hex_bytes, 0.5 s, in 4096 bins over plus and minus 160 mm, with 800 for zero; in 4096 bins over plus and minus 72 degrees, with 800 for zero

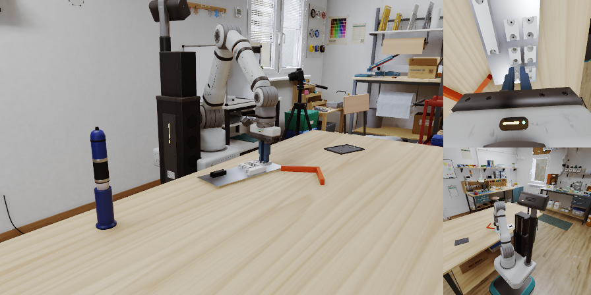R 155 354 1195, 0 100 0, -62 0 78, 11. Base. Camera 1147, 0 25 97, 100 0 0

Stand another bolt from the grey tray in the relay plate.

7837E072D801813800E63800800800
